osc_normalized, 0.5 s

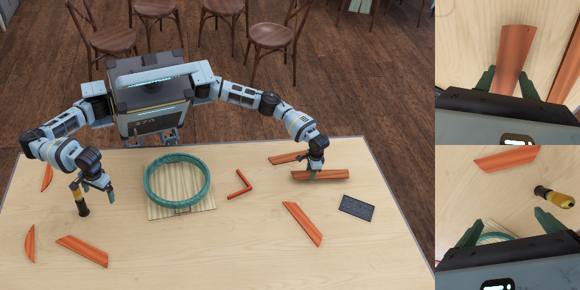R 505 -316 245, 0 0 -100, -71 -71 0, 110. L 534 651 38, 0 0 -100, -96 29 0, 52. Base. Camera 1538 -233 1495, -65 26 -71, 34 94 3

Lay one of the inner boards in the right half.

[0.000, 0.000, 0.000, 0.000, 0.000, 0.000, -1.00, -0.054, -0.147, 0.322, -0.005, -0.015, -0.483, 0.25, 0.000, 0.000, 0.000]
